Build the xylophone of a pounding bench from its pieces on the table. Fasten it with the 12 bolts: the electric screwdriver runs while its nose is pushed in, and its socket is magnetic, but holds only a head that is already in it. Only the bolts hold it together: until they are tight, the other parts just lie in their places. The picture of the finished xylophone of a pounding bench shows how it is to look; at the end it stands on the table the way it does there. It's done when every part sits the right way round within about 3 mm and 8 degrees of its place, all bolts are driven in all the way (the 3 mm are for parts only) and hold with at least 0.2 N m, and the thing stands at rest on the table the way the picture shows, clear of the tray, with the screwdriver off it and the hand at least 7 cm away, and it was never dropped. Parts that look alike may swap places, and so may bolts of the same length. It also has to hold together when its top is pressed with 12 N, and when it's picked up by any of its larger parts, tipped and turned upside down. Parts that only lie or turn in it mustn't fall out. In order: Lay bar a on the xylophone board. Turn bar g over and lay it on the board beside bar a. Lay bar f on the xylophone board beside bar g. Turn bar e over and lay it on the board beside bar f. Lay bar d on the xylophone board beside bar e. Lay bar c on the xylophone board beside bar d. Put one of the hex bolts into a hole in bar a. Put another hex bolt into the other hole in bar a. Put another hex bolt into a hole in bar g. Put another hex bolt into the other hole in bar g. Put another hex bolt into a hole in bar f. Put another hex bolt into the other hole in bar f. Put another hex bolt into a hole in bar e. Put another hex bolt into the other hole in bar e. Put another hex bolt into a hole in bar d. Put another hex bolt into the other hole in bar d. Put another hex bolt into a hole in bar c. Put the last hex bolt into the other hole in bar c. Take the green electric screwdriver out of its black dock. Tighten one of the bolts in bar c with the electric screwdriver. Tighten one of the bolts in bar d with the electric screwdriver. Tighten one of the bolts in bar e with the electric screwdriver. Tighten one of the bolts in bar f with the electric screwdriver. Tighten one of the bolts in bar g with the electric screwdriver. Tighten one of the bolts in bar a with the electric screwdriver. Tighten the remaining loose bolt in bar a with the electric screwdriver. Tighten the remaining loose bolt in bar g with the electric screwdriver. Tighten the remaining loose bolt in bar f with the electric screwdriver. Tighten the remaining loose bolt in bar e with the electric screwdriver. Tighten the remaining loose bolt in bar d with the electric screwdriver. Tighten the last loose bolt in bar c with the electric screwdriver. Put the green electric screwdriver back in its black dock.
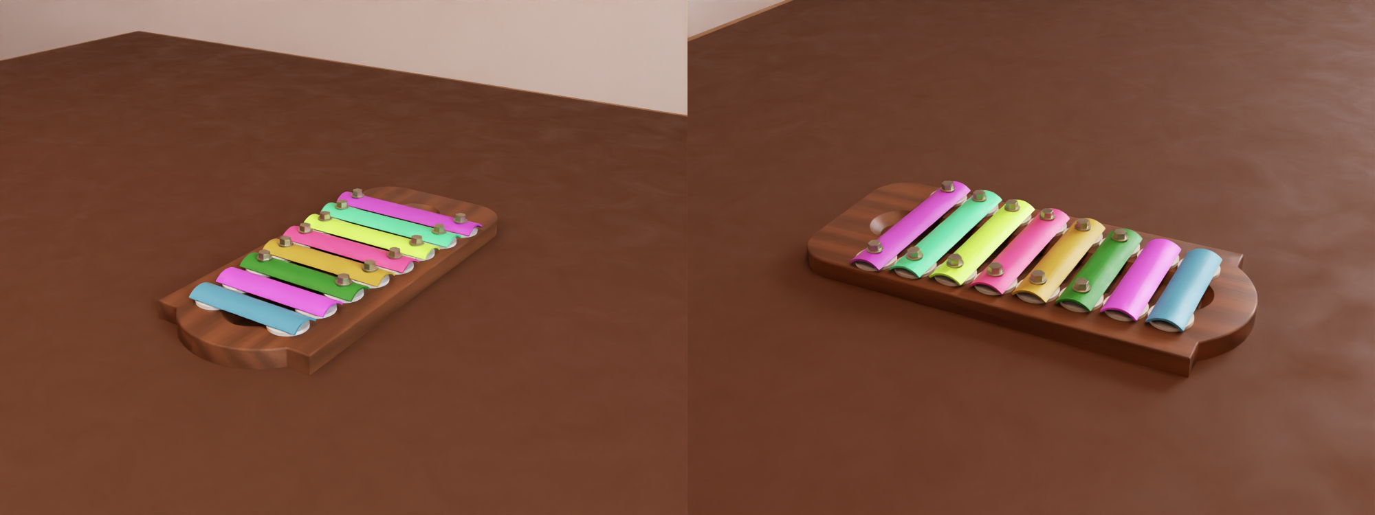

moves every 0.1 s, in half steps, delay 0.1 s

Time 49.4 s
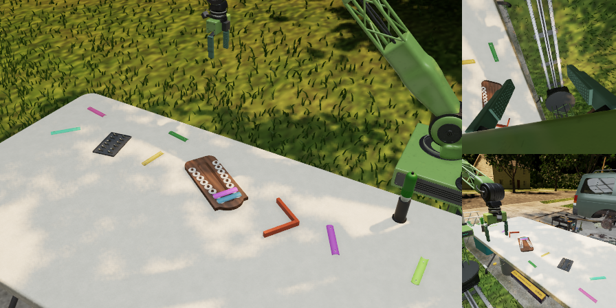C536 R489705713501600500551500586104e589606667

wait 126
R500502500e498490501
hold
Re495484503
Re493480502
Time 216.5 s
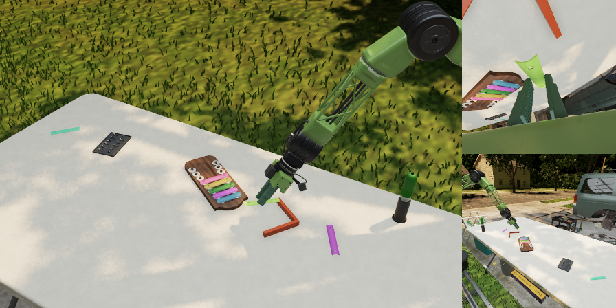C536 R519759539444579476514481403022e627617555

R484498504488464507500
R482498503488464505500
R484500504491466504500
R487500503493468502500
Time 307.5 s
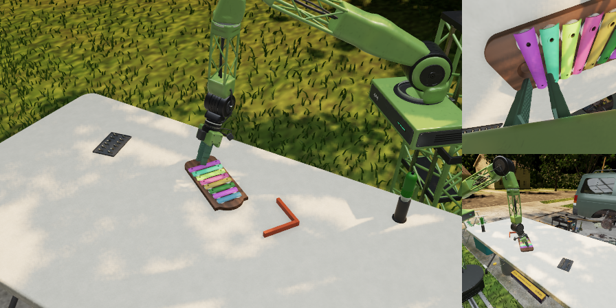C536 R471773608470588464550482415028e510602631

R491484504504468509500
R491488504506466510500
R490488506506464508500
R488490505506464508500
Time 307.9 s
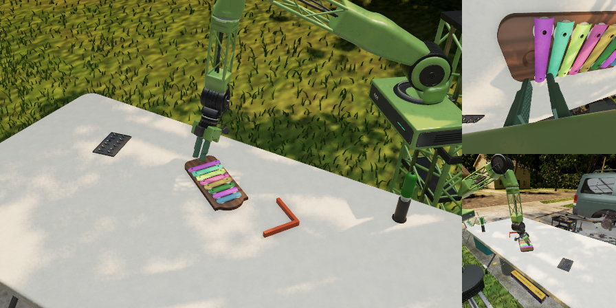C536 R469769609473588461570489429028e511600634

R486492505506466508500
R484494504508466510500
R486496506508466510500
R485496508508466508500
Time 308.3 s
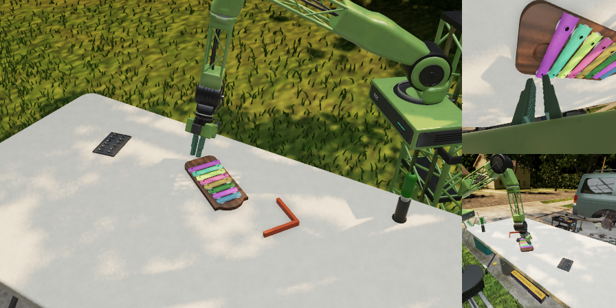C536 R466767610479589459589500454015e512599636

R483496508508466508500
R485498508508466508500
R483498508508466508500
R483500508510466509500
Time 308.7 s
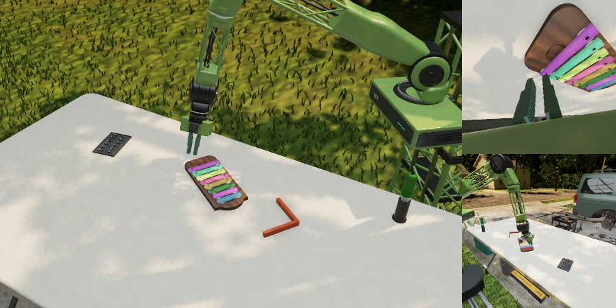C536 R463767613484590460597508479015e511600636

R483500508510466509500
R485498508510466509500
R485498510510466509500
R485498508510466507500
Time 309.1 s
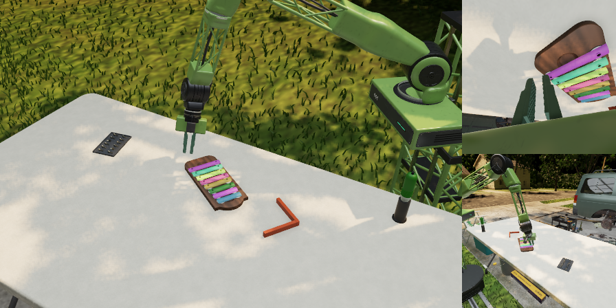C536 R460767615488592463599515507015e511601636

R483500508510466507500
R484498506510466507500
R483498508510466507500
R483500508512466508500
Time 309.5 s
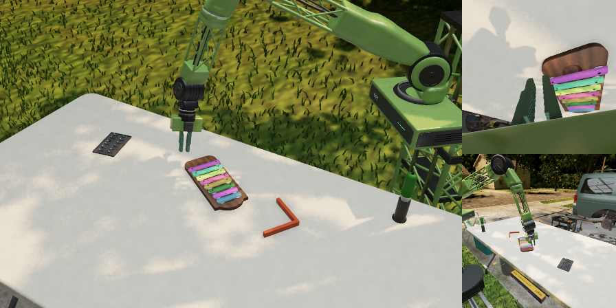C536 R456766617492594468592519534015e511601635

R488502507512466508500
R488500507510466507500
R485500508510466507500
R485500508513466506500
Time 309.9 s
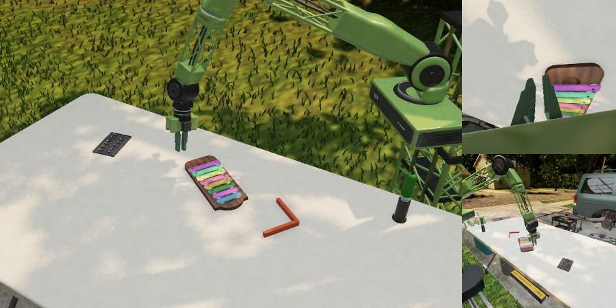C536 R454767619495596474581520555015e510602633

R483498510513466506500
R485498510513466506500
R485500510513466506500
R483502508513466506500
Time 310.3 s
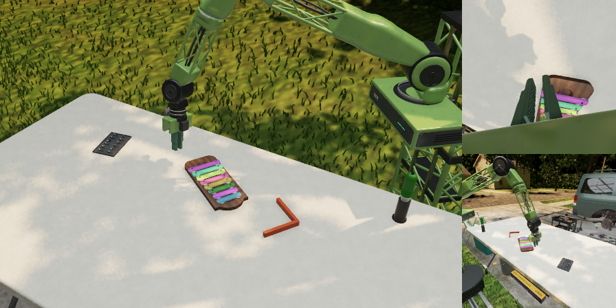C536 R450767622496598483559516579015e510603630

R485502510513466504500
R485500508513466504500
R483498508513466506500
R483500508513468504500
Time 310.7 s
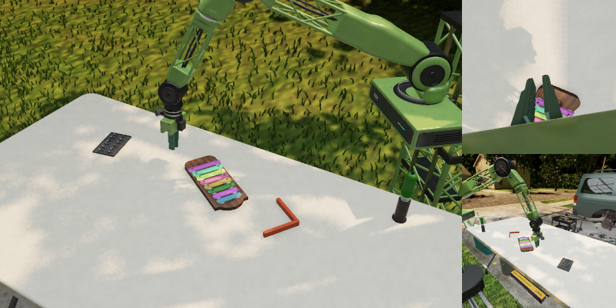C536 R446766624496600492536509593015e509604628

R483500508513468504500
R483500508513466504500
R485500508516466502500
R485502508516466502500
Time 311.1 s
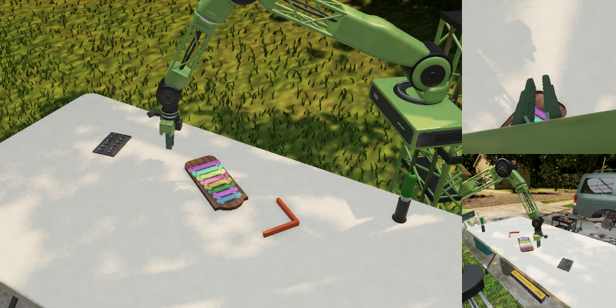C536 R442766627495600501510500599015e509605625

R485500508514466502500
R485498510514466502500
R485500510514466502500
R483502510514468502500
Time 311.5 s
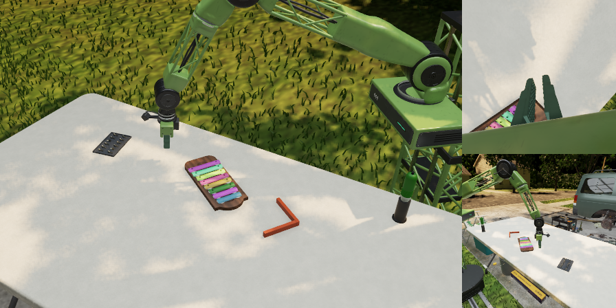C536 R438766629492599510484488598015e508607623

R482500512516468502500
R483498510516466502500
R483498508515466500500
R483500508515468500500
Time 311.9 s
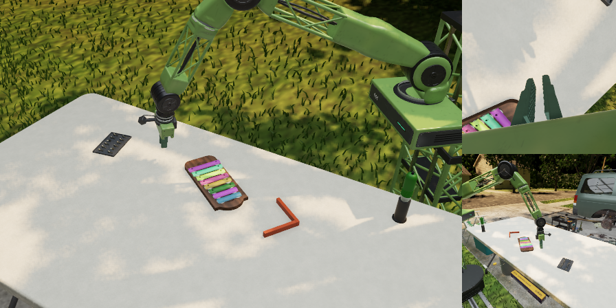C536 R434766631487597519460477589015e508608620

R483502510516468500500
R485500510516466500500
R483500508515466500500
R483500508515466498500
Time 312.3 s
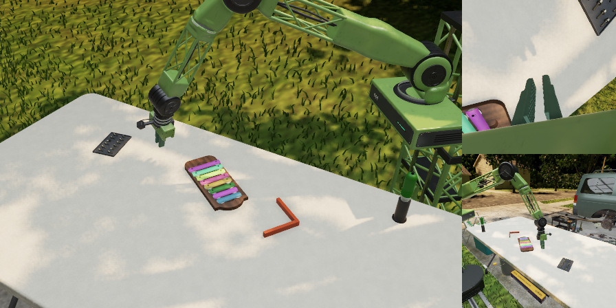C536 R430766633481595526438468572015e507609619

R483500508517468498500
R483500510516468500500
R483500510515468498500
R483500508515468498500
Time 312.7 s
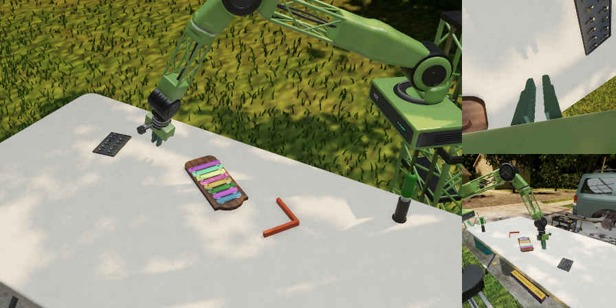C536 R426766635475592532422462550015e506611618

R480500505517466498500
R479500507517466498500
R481500509517468498500
R483498510515468498500
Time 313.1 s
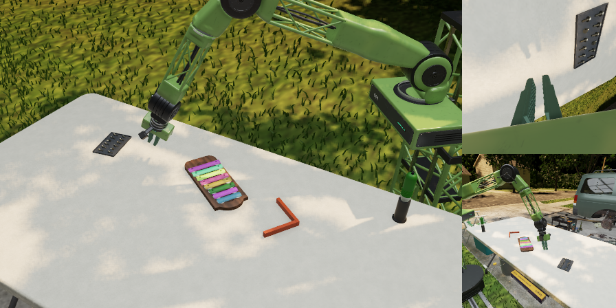C536 R421766636468588536412459523015e506613617

R481498509515468498500
R481498509517468498500
R481498507517466498500
R481498507517466498500
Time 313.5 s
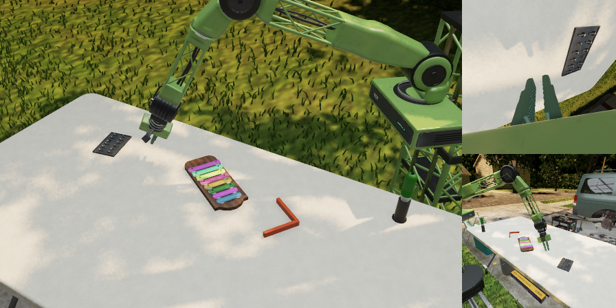C536 R417765638461584538409459495015e505614618

R481498509518468497500
R481500507516468496500
R483498508515468498500
R483500508517468498500
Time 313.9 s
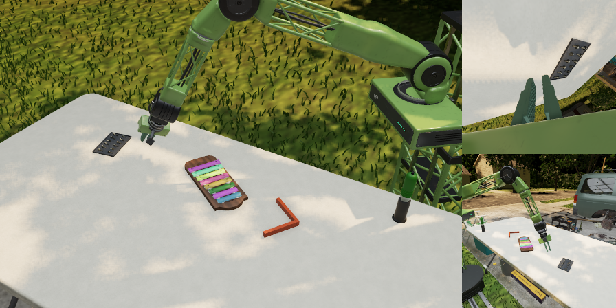C536 R413765639454581537412464470015e505615619

R481500507518468497500
R481500507518468497500
R483498508517468498500
R482500505517468498500
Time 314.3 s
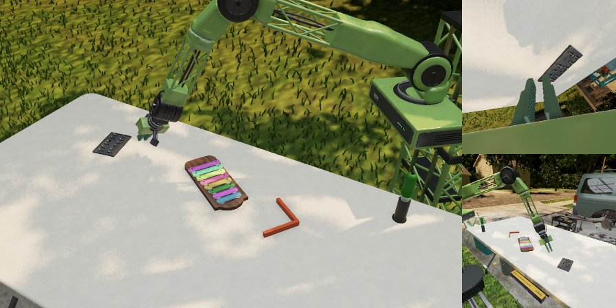C536 R409765641446577535423472442015e504617621

R480502505517468498500
R481502507517468498500
R481502507517468498500
R481502507517468498500
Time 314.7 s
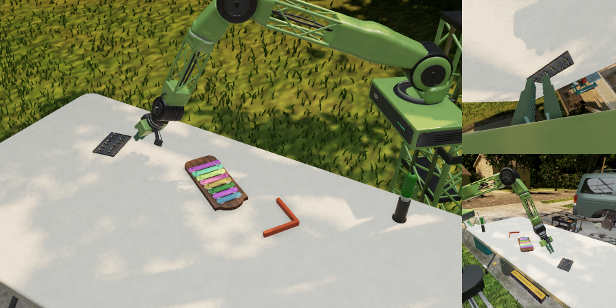C536 R405765642440574531438482424015e503618623

R482504505518468497500
R484504506515470498500
R484502506515474500500
R490502506511482499500
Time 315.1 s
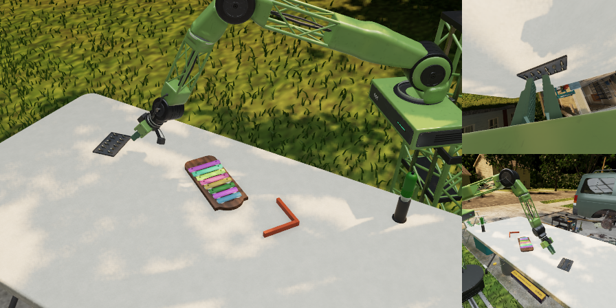C536 R401766643434571525460495409015e503621628

hold
hold
hold
hold
R496502501
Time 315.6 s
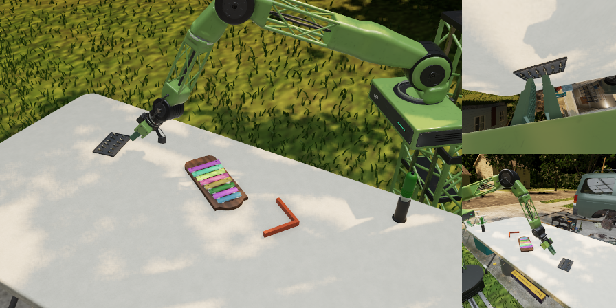C536 R400766643433570524465498406015e502621628

R486506505502496501500
R481510509502494501500
R483510510
R486506505
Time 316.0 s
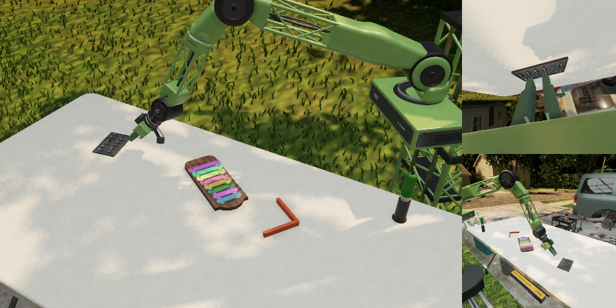C536 R397768645432570523467499406015e502624630

hold
R498500499
hold
hold
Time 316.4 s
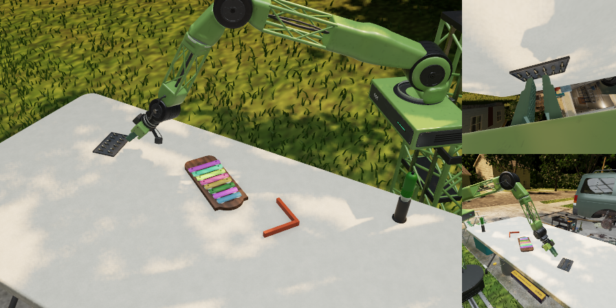C536 R396768645432570523467499406015e501625630

hold
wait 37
R496488499501502502500
R490474497503504505500
R474486491504508509500
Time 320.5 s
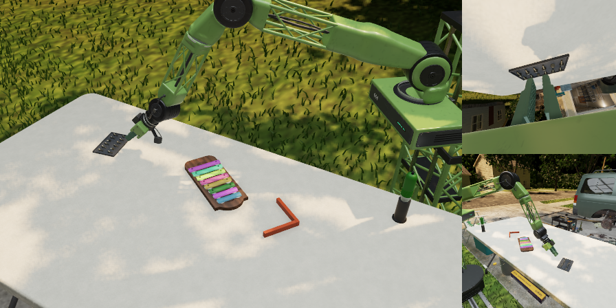C536 R395766645432569524466499406015e501625630

R456512486506512514500
R452528485508512515500
R460526487506510514500
R474520491505508512500
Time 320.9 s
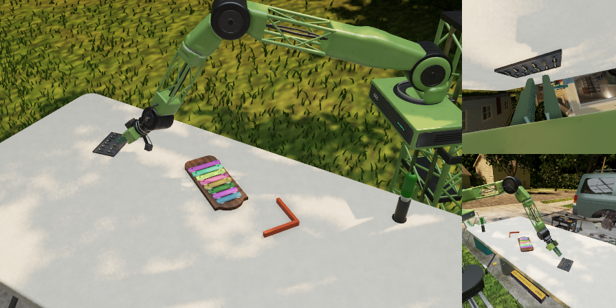C536 R385769642427560533458500409015e499635623

R481518493504506509500
R488510497
R490506497
R495506496
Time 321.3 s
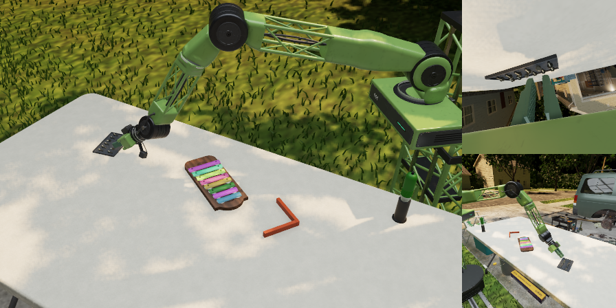C536 R382772641426557536456499410015e497641621

R499508498
hold
R498502499
hold
